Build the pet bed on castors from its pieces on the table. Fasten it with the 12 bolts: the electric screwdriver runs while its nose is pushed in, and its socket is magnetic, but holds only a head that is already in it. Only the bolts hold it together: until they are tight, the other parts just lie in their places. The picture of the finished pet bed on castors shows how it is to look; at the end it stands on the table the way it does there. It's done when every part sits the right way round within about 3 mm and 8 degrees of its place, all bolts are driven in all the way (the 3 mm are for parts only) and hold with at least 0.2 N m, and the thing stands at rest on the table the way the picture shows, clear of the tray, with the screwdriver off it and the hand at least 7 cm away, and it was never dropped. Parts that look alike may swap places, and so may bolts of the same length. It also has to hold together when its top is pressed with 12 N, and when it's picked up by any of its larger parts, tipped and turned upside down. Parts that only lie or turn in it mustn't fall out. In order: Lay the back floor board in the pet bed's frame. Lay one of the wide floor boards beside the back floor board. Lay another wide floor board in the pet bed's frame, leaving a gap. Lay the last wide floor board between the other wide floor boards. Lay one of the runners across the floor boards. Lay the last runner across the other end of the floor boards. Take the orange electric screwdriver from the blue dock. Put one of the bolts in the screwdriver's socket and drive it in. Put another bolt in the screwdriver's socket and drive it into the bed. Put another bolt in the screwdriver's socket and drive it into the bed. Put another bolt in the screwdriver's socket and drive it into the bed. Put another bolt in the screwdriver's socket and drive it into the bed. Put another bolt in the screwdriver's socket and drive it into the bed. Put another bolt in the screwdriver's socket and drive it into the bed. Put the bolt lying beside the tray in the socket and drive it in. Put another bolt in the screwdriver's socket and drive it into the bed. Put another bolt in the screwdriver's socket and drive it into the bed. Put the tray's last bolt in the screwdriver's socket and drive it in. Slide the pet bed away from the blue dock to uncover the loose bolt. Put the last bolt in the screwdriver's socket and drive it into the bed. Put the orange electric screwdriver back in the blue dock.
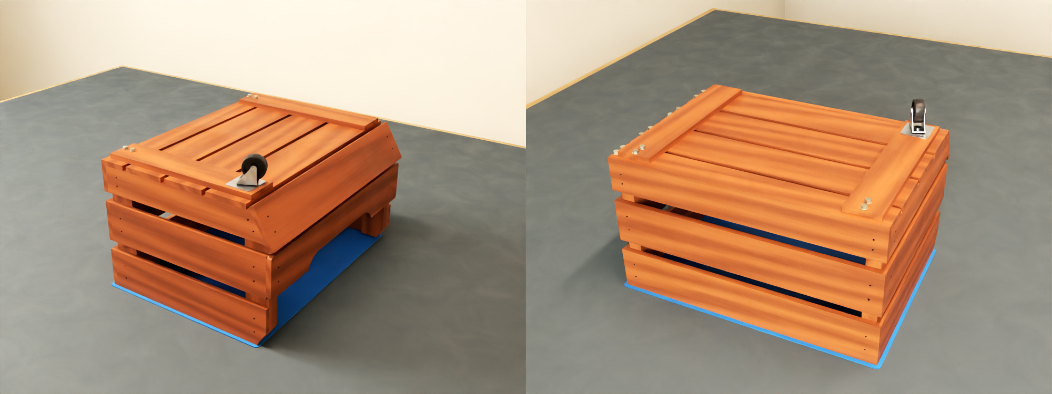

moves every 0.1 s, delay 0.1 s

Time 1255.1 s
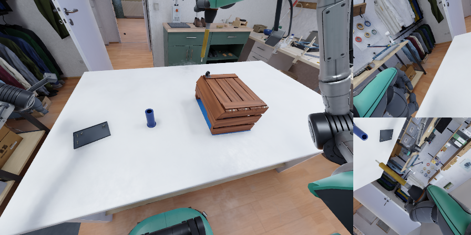C547 R519504351459511591410514458000t534564602i520539566m505538566r490534562l478532559e602555284 L365592329480596521592526470001t517465606i518442608m506456574r490460566l479461559e393579230 E486537

R542524497499498500500 L524522471498471496500
R538531497r499510492l500507489 L531525475500473496500
R536534497498499499500 L535525478501476495500
R534535496498498499500i501507490 L537524480503479495500
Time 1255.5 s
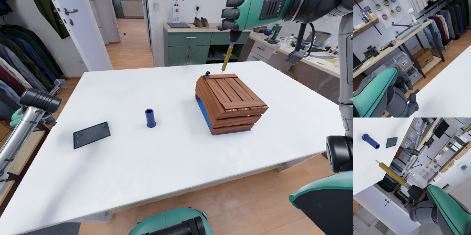C547 R535516350457511589412514455000t534564602i520539566m505538566r490534562l478532559e608564271 L376601318478597514597521508001t517465606i518442608m506456574r490460566l479461559e401586233 E486537

R534534496 L537522482503481496500e550532506
R534535496499499500500 L538523483503481496500e576540506
R536536496499498500500 L540524481503481496500e582534503
R537537496498498499500m500510492 L534522483503484498500e561520499
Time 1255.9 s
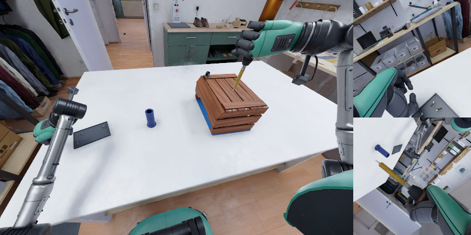C547 R549530347454510588413514453000t534564602i520539566m505537566r491534562l478532559e606577261 L391609311479597515592514535001t517465606i518442608m506456574r490460566l479461559e426599234 E486537

R535536497498499499500 L526520488502489498500
R527532497498499499500 L514516493501494499500e521505497
R520526498r499510493 L506511497
R511517499
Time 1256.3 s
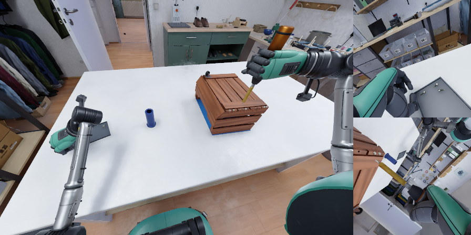C547 R561543346452511587414514451000t534564602i520539566m506537566r491534562l478532559e603584254 L397615308479597515588513546001t517465606i518442608m506456574r490460566l479461559e437602232 E486537

R505509500 L501502499
R501503500l501507489
Ri500508491
Rm499510493
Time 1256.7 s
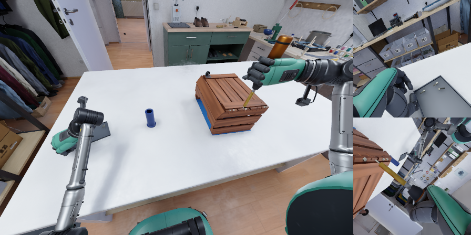C547 R562546346452512587414514451000t534564602i520539566m506537566r491534562l478532559e603585253 L398616308479597515588513545001t517465606i518442608m506456574r490460566l479461559e437602232 E486537

hold
hold
hold
Rm500510493
Ri501508491
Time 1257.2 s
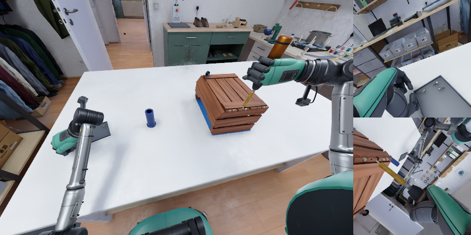C547 R562546346452512587414514451000t534564602i520539566m505537566r491534562l478532559e603584253 L398616308479597515588513545001t517465606i518442608m506456574r490460566l479461559e437602232 E486537

hold
hold
hold
hold
hold
Rl500507489
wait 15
Ri500508491
hold
hold
hold
hold
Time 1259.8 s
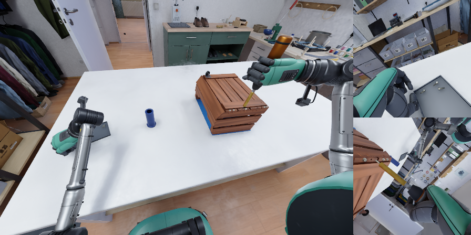C547 R562546346452512587414514451000t534564602i520539566m505537566r491534562l478532559e603584253 L398616308479597515588513545001t517465606i518442608m506456574r490460566l479461559e437602232 E486537

Rl501508489
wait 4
Ri501508491
hold
hold
Rl500507490
hold
hold
hold
R500500500
R501501501
R501502502500499500500
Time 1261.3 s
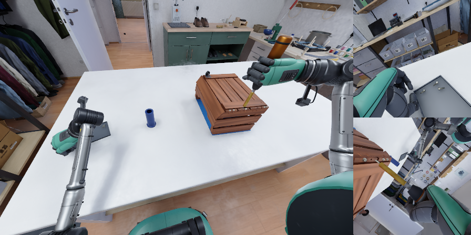C547 R562546346452512587414514451000t534564602i520539566m505537566r491534562l478532559e603585253 L398616308479597515588513545001t517465606i518442608m506456574r490460566l479461559e437602232 E486537

R501502502
R501502501
R500502500
R500502499
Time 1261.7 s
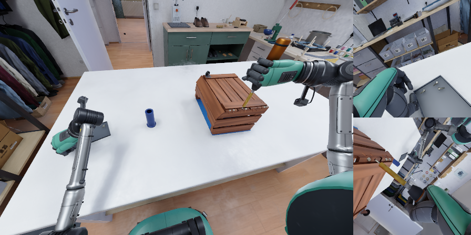C547 R563547347451511587414514450000t534564602i520539566m505537566r491534562l478532559e602585253 L398616308479597514588513545001t517465606i518442608m506456574r490460566l479461559e437602232 E486537

Rm500510494
R500501499
hold
hold
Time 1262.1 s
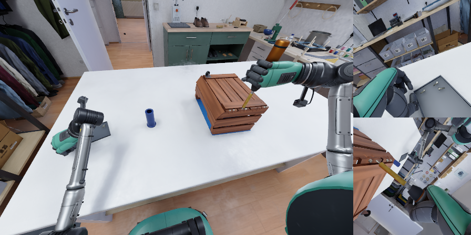C547 R563548347451511587414514450000t534564602i520539566m506538567r491534562l478532559e602585252 L398616308479597514588513545001t517465606i518442608m506456574r490460566l479461559e437602232 E486537

hold
Rm499510493
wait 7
Rm500510493
Rl500507489
hold
hold
hold
Rl501507489
hold
hold
hold
hold
hold
Ri500508491
Rm500510492
hold
Rr498510492
hold
Rl500507489
hold
Rr499510492
hold
hold
hold
L499500501500499500500
R499500500 L498503504500496499500
R499502500m499510493 L497505506500492499500
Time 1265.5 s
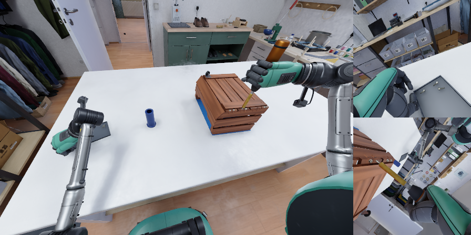C547 R563548347451511587414514450000t534564602i520539566m506537566r490534562l478532559e602585253 L397616308479597514588513546001t517465606i518442608m506456574r490460566l479461559e438602234 E486537

R500503500 L496507508500490500500
R500502499 L496509509500490500500
R500501500 L497508506500493500500
R499501500i501507490r499510493 L499506503
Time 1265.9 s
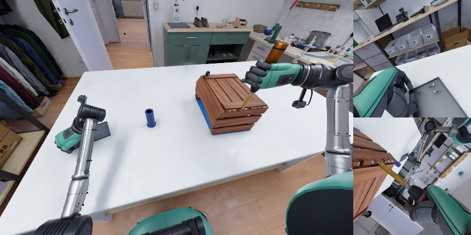C547 R563549347451511587414514450000t534564602i520539566m505537566r490534562l478532559e602586252 L396620311478597511581512558001t517465606i518442608m506456574r490460566l479461559e439599240 E486537

R499501500m500510493 L500505500
R499502501 L500504500
R500502501500501500500 L501502501
R500503501 L502500502
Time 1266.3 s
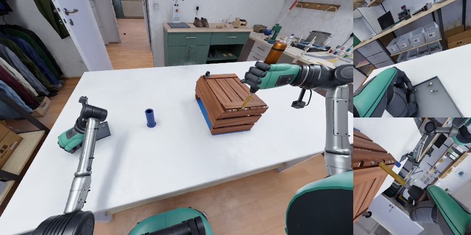C547 R563550348452512587414514450000t534564602i520539566m505537566r490534562l478532559e602586252 L396622312477597511580512559001t517465606i518442608m506456574r490460566l479461559e439599240 E486537

R500503501i501508491
R500503501
R499503501
hold
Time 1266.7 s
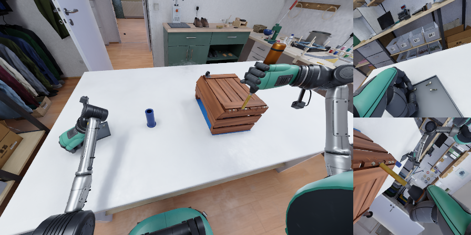C547 R563550348452512587414514451000t534564602i520539566m505537566r490534562l478532559e602586252 L396622312478597511580512559001t517465606i518442608m506456574r490460566l479461559e440599240 E486537

R500503501l501507489
R500503501
hold
R499503501
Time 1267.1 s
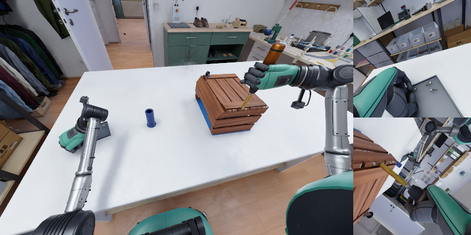C547 R563550348452513587414514451000t534564602i520539566m505537566r490534562l478532559e602586252 L396622312478597511580512559001t517465606i518442608m506456574r490460566l479461559e440599240 E486537

R500504501
hold
Ri500508491
R499504501
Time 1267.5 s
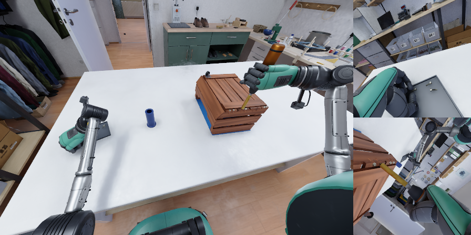C547 R563551348452513587414514451000t534564602i520539566m505537566r490534562l478532559e602586252 L396622312477597511580512559001t517465606i518442608m506456574r490460566l479461559e440599240 E486537

Rr500510493
hold
hold
R500504501
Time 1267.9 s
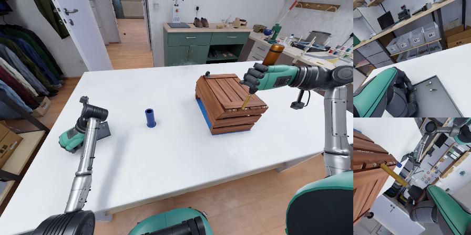C547 R563551348452513587414514451000t534564602i520539566m505537566r491534562l478532559e602586252 L396621312477597511580512559001t517465606i518442608m506456574r490460566l479461559e440599240 E486537

hold
R500505501
Ri501508491r499510492
hold
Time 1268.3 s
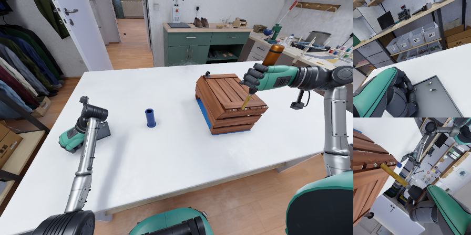C547 R563551348452513587414514451000t534564602i520539566m505537566r491534562l478532559e602586252 L396621312477597511580512559001t517465606i518442608m506456574r490460566l479461559e440599240 E486537

R499505501
hold
Rr498510493
R500505502
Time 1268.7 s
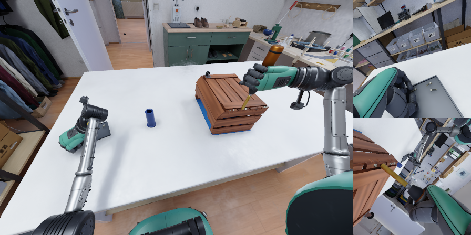C547 R563552348452513587414514451000t534564602i520539566m505537566r491534562l478532559e602586252 L396621312477597511580512559001t517465606i518442608m506456574r490460566l479461559e440599240 E486537

Rm500510493
R499505501
R499505501l499510488
hold
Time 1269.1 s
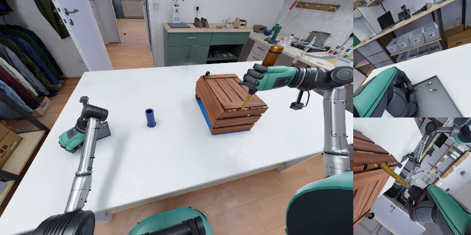C547 R563552348452513587414514451000t534564602i520539566m505537566r490534562l478532559e602586252 L396621312477597511580512559001t517465606i518442608m506456574r490460566l479461559e440599240 E486537

hold
hold
hold
hold
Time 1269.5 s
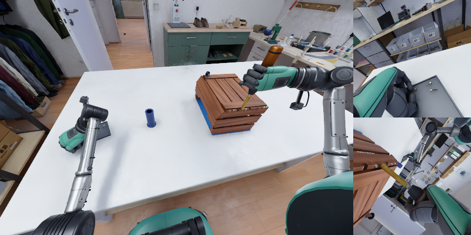C547 R563552348452513587414514451000t534564602i520539566m505537566r490534562l478532559e602586252 L396621312477597511580512559001t517465606i518442608m506456574r490460566l479461559e440599240 E486537

Rr500510492
hold
hold
hold
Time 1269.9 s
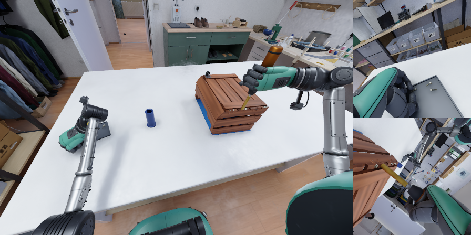C547 R563552348452513587414514451000t534564602i520539566m505538566r491534562l478532559e602586252 L396621312477597511580512559001t517465606i518442608m506456574r490460566l479461559e440599240 E486537

hold
hold
Rr499510493
hold
Rl500509488
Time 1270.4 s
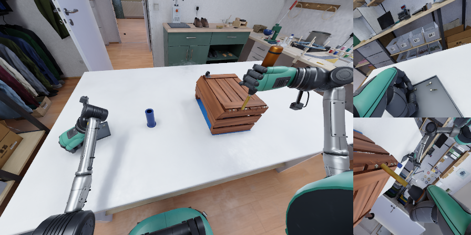C547 R563552348452513587414514451000t534564602i520539566m506538566r491534562l478532559e602586252 L396622312477597511580512559001t517465606i518442608m506456574r490460566l479461559e440599240 E486537

hold
hold
L500501500
hold
Rr498510492
L500501501
hold
hold
Lt500500501
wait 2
Rr499510493
L500501500
Lt500497500i500504500
Lt500496500i501505500
Li501505500
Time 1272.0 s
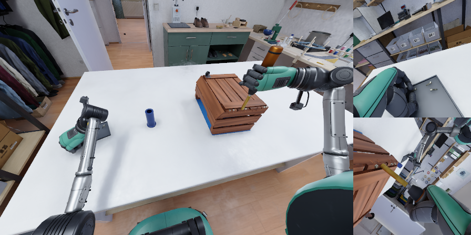C547 R563552348452513587414514451000t534564602i520539566m505538566r490534562l478532559e602586252 L396622312478597511580512559000t518462606i519444608m506456574r490460566l479461559e440599240 E486537

L500500501i501505499
Lt500498500
Rr500510492 Lt500497500
L500501500t500499499m500500499
